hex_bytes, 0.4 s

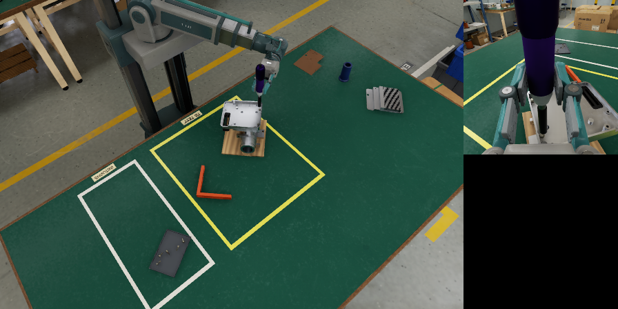R 61 943 907, -36 1 -93, -93 0 36, 29. Base. Camera 1185, -4 84 55, 100 5 0

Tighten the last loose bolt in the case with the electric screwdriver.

7E68497F9800800800FFF800800800
